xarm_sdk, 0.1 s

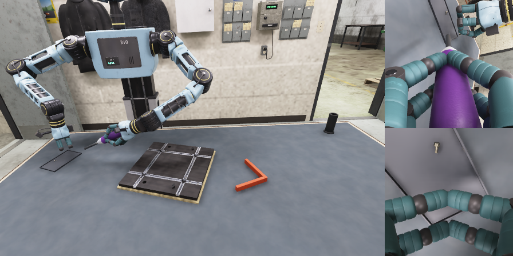R 358 -268 31, 4 -4 -100, -77 -64 -1, 0, tips 19 -6 108, 19 5 107, -19 5 108, -19 -5 107. L 399 -15 118, -13 -91 -40, -50 -29 82, 0, tips 21 5 128, 19 -9 129, -19 -10 130, -19 14 131. Base. Camera 1162 385 548, -89 -4 -46, -2 100 -5
right.set_servo_cartesian([358.1, -268.1, 31.2, -179.6, -3.1, -50.3])
right.set_gripper_position(0)
right.move_thumb(18.6, -5.9, 107.6)
right.move_index(18.6, 4.6, 107.2)
right.move_middle(-18.6, 4.8, 108.4)
right.move_ring(-18.6, -5.1, 107.3)
left.set_servo_cartesian([399.5, -15.5, 118.2, 116.4, -24.4, -19.7])
left.set_gripper_position(0)
left.move_thumb(21.2, 5.1, 127.6)
left.move_index(18.6, -9.0, 128.8)
left.move_middle(-18.6, -9.6, 129.9)
left.move_ring(-18.6, 13.6, 130.6)
base.move(0.0, 0.0, 0.0)

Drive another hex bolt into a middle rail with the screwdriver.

right.set_servo_cartesian([355.4, -267.2, 31.6, -179.7, -3.0, -67.8])
right.move_thumb(18.6, -0.7, 102.9)
right.move_index(18.6, -4.2, 100.6)
right.move_middle(-18.6, -4.8, 100.6)
right.move_ring(-18.6, 3.6, 100.3)
left.set_servo_cartesian([378.4, -40.1, 98.7, 108.3, -19.5, -14.1])
left.move_thumb(18.9, -2.8, 123.6)
left.move_index(18.6, 8.9, 119.3)
left.move_middle(-18.6, 11.3, 118.3)
left.move_ring(-18.6, -10.6, 118.5)
base.move(0.0, -0.1, 0.0)
